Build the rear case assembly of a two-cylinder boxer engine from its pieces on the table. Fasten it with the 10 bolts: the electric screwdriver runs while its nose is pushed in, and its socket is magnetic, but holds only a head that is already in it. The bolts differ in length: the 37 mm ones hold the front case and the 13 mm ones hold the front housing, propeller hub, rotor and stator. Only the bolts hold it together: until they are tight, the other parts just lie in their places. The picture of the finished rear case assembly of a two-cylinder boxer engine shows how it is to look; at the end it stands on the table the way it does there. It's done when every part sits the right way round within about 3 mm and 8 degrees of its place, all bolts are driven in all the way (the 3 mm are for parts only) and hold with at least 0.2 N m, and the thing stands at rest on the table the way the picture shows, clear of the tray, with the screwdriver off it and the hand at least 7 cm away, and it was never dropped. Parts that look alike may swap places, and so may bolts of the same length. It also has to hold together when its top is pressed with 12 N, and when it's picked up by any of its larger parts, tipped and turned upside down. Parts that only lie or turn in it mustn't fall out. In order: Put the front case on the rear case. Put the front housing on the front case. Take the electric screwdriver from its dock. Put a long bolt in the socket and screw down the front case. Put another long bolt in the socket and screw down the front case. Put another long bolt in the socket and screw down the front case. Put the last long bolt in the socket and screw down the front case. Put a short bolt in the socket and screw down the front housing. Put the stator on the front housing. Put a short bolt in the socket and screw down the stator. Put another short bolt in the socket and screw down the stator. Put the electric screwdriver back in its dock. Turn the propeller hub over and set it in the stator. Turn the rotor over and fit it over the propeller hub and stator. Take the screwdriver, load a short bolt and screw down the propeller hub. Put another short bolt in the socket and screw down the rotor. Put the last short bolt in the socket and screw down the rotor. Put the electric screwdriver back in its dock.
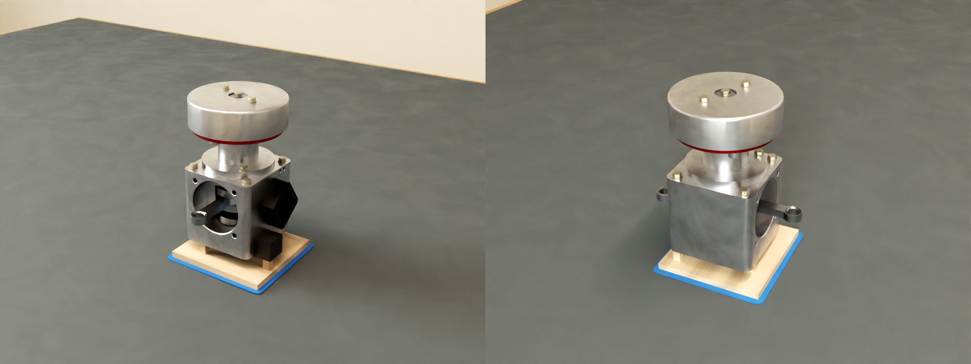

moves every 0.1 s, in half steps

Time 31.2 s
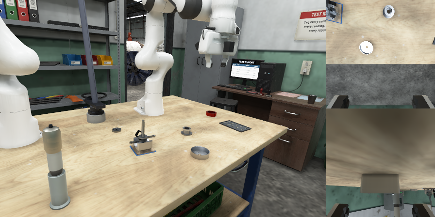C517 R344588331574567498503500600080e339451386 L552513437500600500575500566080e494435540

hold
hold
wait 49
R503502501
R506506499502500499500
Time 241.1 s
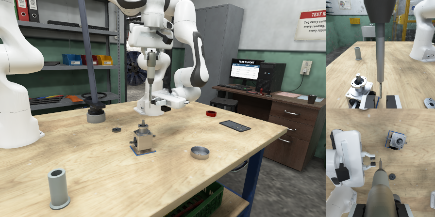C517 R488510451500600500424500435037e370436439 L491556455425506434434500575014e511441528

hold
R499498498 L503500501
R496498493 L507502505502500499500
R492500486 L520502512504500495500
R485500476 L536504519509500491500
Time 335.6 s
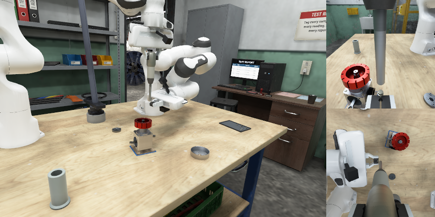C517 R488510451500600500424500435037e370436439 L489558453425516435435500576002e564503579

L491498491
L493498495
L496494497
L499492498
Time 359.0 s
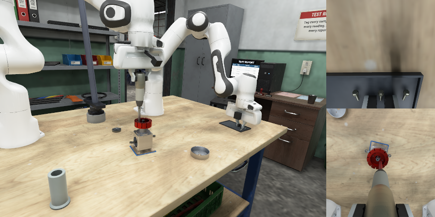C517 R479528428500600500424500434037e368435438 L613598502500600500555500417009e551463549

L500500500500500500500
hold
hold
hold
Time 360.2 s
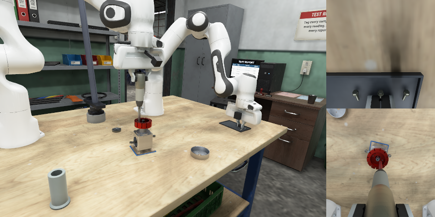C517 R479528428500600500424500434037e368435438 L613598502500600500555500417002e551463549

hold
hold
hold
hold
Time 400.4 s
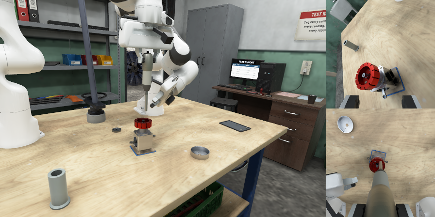C517 R487511417500600500425500434037e370436434 L490556450435552445482559579054e460442530

R488476406 L441514471482536442500
R488486399 L437516477484538442500
R492500397 L433518486486542446500e410546547
R492506397 L434518495487544448500
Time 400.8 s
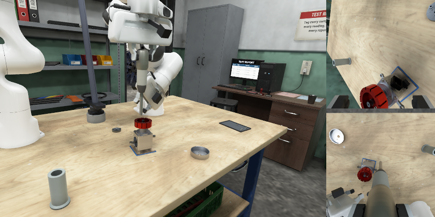C517 R484508394500600501425500434037e371436430 L475560445447573457536565567080e441450538

R489510397 L436518503490548448500
R487512398 L439518509491550450500
R486516396 L438518516493552454500e447548561
R486516400 L440520524497554456500
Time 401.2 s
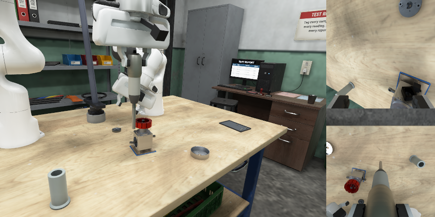C517 R481512372500600500425500434037e374437422 L462564448462587469578548541080e427460550

R489514413 L446520534499556457500
R492510431 L450518541501556461500
R495506453 L453516547505558463500e482534567
R496502472 L457516551508560464500
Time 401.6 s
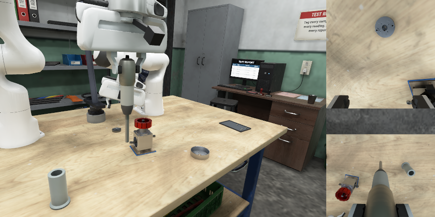C517 R480514359500600500424500434037e376440416 L452568457479596483598522503080e422468564

L465514556510560467500
L471512559511558471500e517494548
R500498500 L481508554513552474500e534466529
L488506545513542482500e541454512
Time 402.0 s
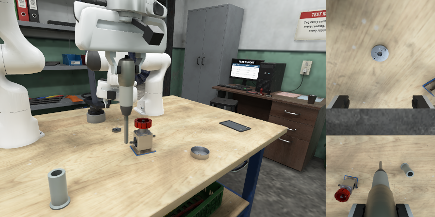C517 R480514358500600500424500435037e376440415 L446570468495600496593503464080e425468574

L494504531509528488500e530464502
L496504518505516493500e518478499
L497502506503506496500
hold
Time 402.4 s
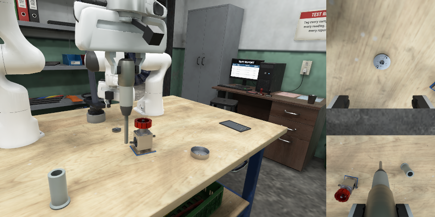C517 R480514358500600500424500435037e376440415 L446570472500600500589500454080e430462575

hold
hold
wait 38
Le513482491
Le540450469
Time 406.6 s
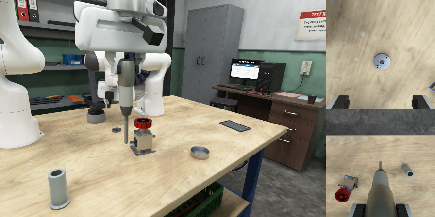C517 R480514358500600500424500435037e376440415 L446570472500600500589500454080e430461574

Le561428453
Le571428447
Le573438446
Le572446449
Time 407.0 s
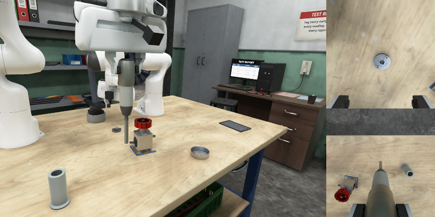C517 R480514358500600500424500435037e376440415 L446570472500600500589500454080e444447564

L500500500e572456452
Le568464454
Le564470458
Le559478461
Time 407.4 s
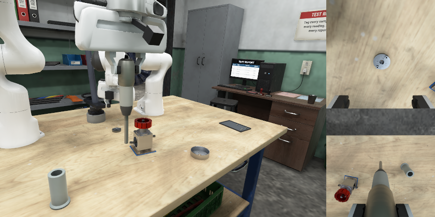C517 R480514358500600500424500435037e376440415 L446570472500600500589500454080e459439554

Le549484469
hold
hold
hold
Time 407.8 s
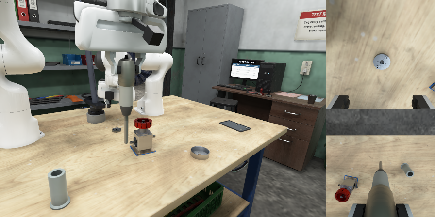C517 R480514358500600500424500435037e376440415 L446570472500600500589500454080e465437550

hold
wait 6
R496500500 L500502500500504500500
R487500501 L500504500500510500500
R471500498 L500508500500520500500
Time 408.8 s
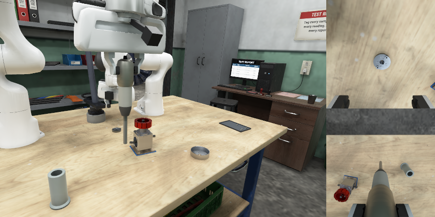C517 R478514358500600500424500435037e376439416 L446571472500600500587500451080e465437549

R455502493 L500512500500532500500
R437504489 L502518499500546500483
R420506487 L502522499500558500500
R414508485 L501522497500562500500
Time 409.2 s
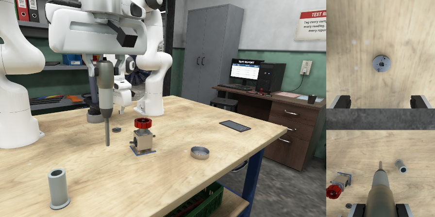C517 R466516356500600500425500434037e369436422 L446574472500600500567500426068e471436541

R419512485 L501522497498560501500e580504429
R422516486 L502522499499558503500
R422524486 L501528502501562502500
R425536488 L502528499500564500500
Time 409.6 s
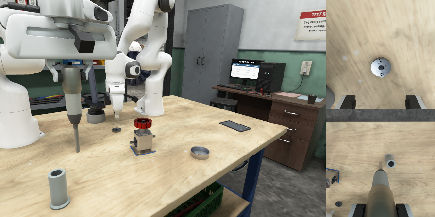C517 R449520353501600500425501434037e363434430 L446579471500600500527500404063e486438527

R438546491 L502528499500566500500
R455550493 L502526499500566500500
R470554496 L502526499501564502500
R483554498 L502524499501558502500
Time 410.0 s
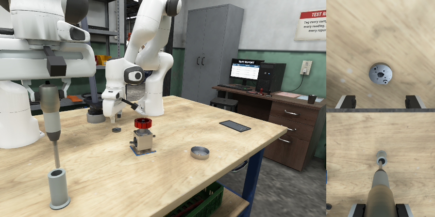C517 R438531351500600500424500435037e361434431 L446585471500600500478500402063e494442516

R493554499 L500520500500546500500
R498554501 L499516498498534501500
R499554503 L500512500500522500500
R498550501 L500508500500510500500
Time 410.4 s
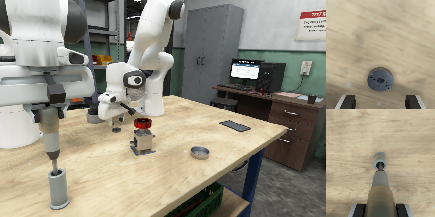C517 R437543351500600500424500435037e364435426 L447588471499600500452500412063e496445511

R498544501
R500536500 L500500500500500500500
R500526500
R500520500
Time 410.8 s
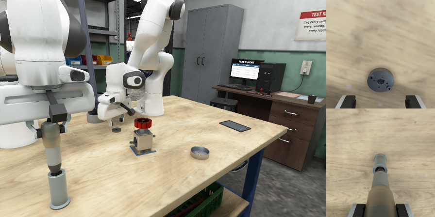C517 R437550351500600500424500435037e366436421 L446589471500600500451500413063e496446510

R500514500
R501508502
R501502502
R500502500
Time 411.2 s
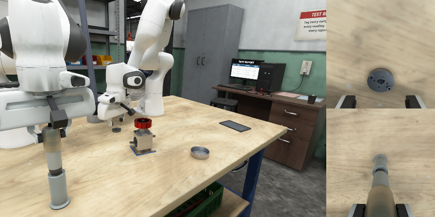C517 R437553351500600500424500435037e367436420 L446589471500600500451500413063e496446511

R500500500
hold
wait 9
R500500500500500500525 L499502498
L499506498
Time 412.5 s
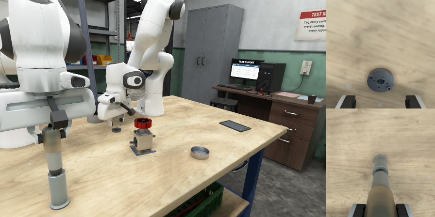C517 R437554351500600500424500435037e367436419 L446589471500600500451500413063e497446510

L500514500
L500522500
L499526503
L499526503
